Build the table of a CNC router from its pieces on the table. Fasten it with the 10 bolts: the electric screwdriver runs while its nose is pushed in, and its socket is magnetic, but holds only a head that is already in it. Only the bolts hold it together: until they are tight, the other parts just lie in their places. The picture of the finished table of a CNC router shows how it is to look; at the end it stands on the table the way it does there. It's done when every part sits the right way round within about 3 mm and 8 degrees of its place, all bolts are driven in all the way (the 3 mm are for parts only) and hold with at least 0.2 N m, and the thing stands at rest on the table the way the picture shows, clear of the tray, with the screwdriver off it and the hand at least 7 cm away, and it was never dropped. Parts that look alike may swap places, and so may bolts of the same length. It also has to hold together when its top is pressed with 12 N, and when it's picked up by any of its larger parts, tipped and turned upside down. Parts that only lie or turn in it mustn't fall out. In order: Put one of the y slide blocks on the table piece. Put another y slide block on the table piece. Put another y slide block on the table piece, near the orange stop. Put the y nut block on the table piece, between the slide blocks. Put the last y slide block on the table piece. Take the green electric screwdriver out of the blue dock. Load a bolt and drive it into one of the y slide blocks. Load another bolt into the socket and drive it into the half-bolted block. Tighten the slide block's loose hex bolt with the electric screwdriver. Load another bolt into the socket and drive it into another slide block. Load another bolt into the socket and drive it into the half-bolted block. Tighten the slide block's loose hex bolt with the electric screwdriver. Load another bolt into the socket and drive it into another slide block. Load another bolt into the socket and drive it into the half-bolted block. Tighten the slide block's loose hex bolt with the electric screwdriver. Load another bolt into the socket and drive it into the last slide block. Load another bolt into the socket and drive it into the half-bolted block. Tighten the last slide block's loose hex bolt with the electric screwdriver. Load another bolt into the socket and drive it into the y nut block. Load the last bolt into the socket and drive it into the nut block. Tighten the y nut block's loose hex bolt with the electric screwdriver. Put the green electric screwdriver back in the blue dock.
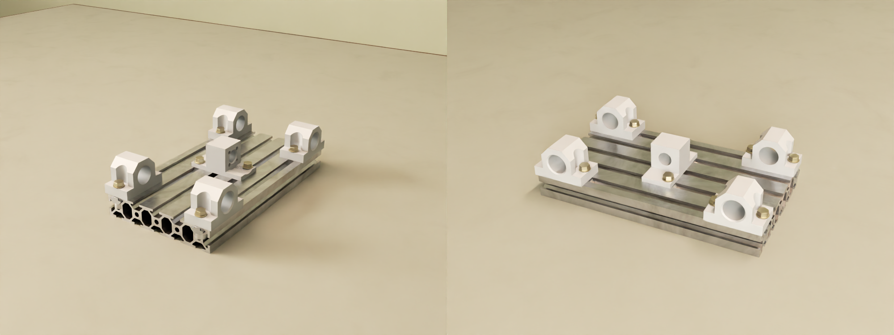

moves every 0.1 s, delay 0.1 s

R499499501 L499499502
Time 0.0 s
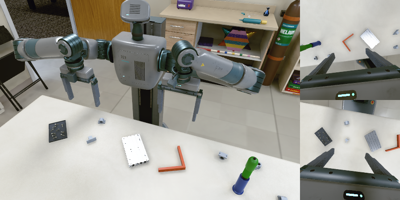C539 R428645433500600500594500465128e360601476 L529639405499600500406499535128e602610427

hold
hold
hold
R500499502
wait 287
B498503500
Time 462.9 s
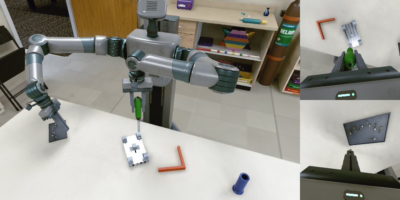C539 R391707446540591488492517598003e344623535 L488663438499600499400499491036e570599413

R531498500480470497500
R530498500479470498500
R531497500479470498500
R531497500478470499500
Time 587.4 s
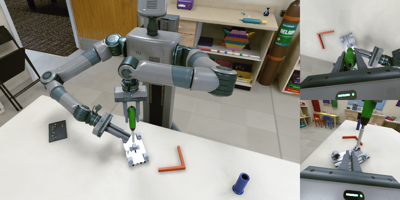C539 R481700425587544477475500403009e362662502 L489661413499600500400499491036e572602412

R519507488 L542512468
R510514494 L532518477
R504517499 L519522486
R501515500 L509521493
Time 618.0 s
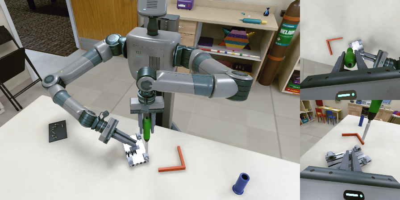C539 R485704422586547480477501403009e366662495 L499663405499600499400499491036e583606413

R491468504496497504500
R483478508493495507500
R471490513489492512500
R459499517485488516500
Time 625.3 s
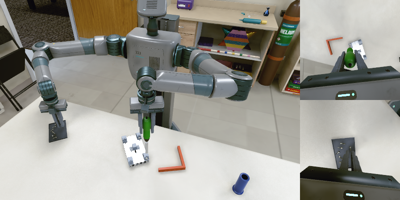C539 R374714462500600500599500513009e342635540 L499663405499600499400499491036e583607413

R501505504500502500500
R501505503
R501506502
R501506501
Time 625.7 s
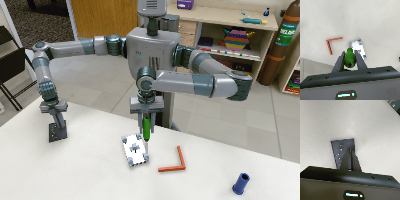C539 R374717463500600500599500511009e342635541 L499663405499600499400499491036e583607413

R501506501
R501505501
R501503501
hold
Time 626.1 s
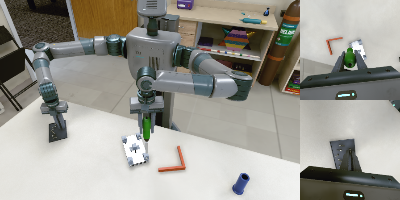C539 R374719463500600500599500511009e342636541 L499663405499600499400499491036e583607413

hold
R501499501500500500490
hold
hold
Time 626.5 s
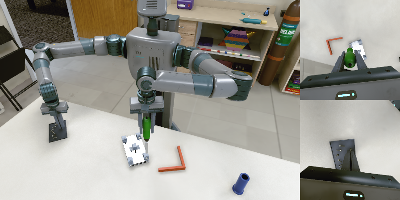C539 R374719463501600500599499511002e342636541 L499663405499600499400499491036e583607413

hold
hold
hold
hold
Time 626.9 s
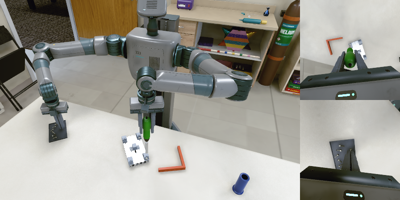C539 R374719463501600500599499511002e342636541 L499663405499600499400499491036e583607413

hold
hold
hold
hold
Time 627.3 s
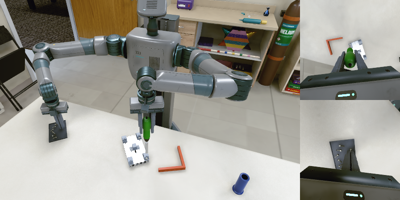C539 R374719463501600500599499511002e342636541 L499663405499600499400499491036e583607413

hold
hold
R501499500
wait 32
R501497501
R501490501
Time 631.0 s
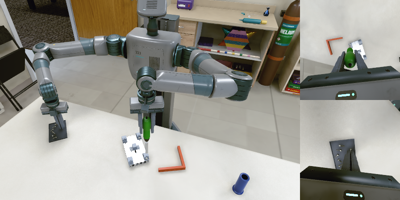C539 R374719463501600500599499511003e342636541 L499663405499600499400499491036e583607413

R502482501499501500500e500491499
R506473499499504498500
R513470498498508495500
R522476495497515491500
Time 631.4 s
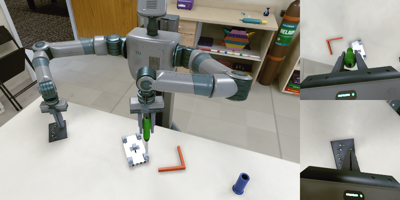C539 R375712462502600499600498507003e342633542 L499663405499600499400499491036e583606413

R530486493496521487500
R536494491496526483500
R540497490496529480500
R542498490497530478500
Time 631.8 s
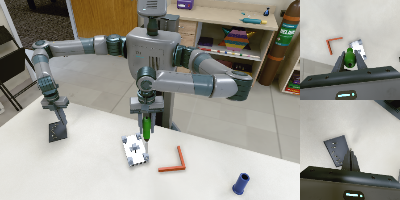C539 R384709460515599493598485486003e342634544 L499663405499600499400499491036e583607413

R543497490499530477500
R543498490500530476500
R543498490502530475500e500508506
R543497490503529474500
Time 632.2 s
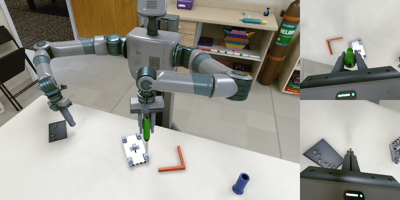C539 R397709457535592484581462456003e342637546 L499663405499600499400499491036e583606413

R543496490505528474500
R543496491506527473500
R543495491508526473500 L500498502
R543495491509524472500 L495497506
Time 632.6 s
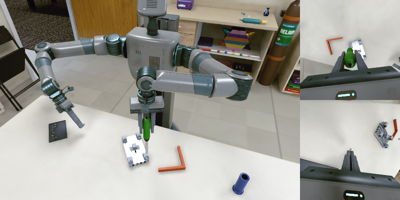C539 R411708454553581475550446432003e342640548 L499663405499600499400499491036e583606413

R542495491510523471500 L488495513
R541495491511522471500 L477493523
R540495491513521470500e503517495 L467490532
R540494491514519470500 L458488538
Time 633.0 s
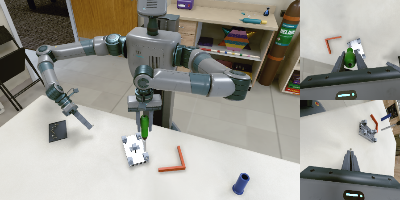C539 R424707450569565468513445418003e343645547 L494662409499600499400499491036e577605412

R539495491515518470500 L452486541e449483500
R540495491516516469500 L450486543
R540494491516515469500 L450486544
R540493492517513469500 L450487544
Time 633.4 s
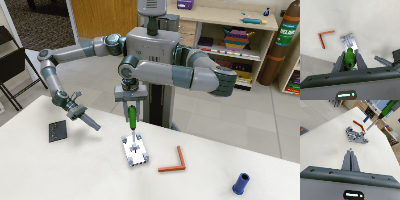C539 R438705447582543462477464409003e344653545 L477658424500600499400500491036e561599412

R538493492517511470500 L450487543
R535494494516509472500 L451488543e444486511
R529495495513507476500 L454491541
R522497497510505482500 L460498535
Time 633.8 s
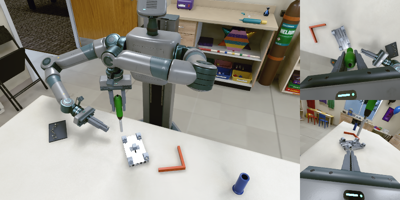C539 R448704445588525460461488408003e348665543 L462655435500600499400500491036e543595415

R515498498506503488500 L469505528
R509498499 L481512518
L492514510
L498510504
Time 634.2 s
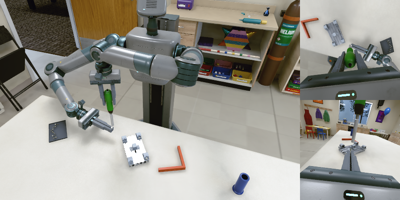C539 R453703444589516458457500410003e350670542 L452657444500600499400500491036e533595417

hold
hold
hold
hold
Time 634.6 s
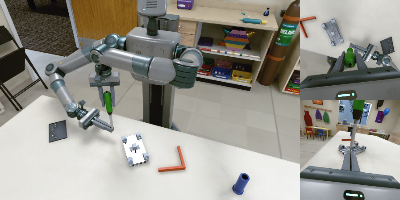C539 R453703444589516458457500410003e350670542 L452659444499600499400499491036e533596417

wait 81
L502500502
L502502502
L501505502
L501507501
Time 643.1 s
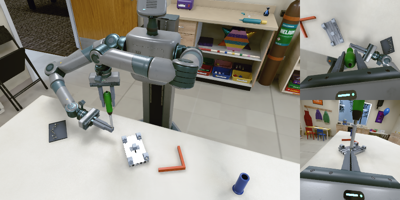C539 R453703444589516458457500410003e350670542 L452660444499600499400499491036e533597417

L501509501
L501511501
L501511501
hold
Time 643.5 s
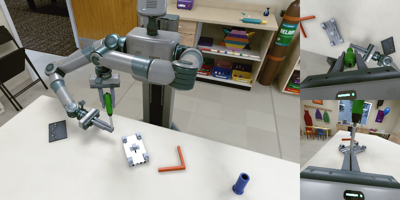C539 R453704444589517458457500410003e350670542 L452663444499600499400499491036e533598416

hold
L501503501
hold
L500502502
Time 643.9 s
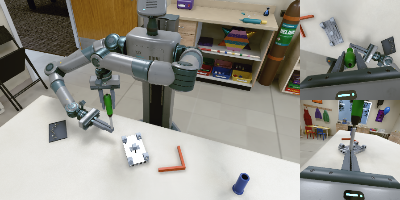C539 R453704444589517458457500410003e350669542 L452664444500600500400500491036e532599416

L501501502
L501499501
L501498501
L502498500
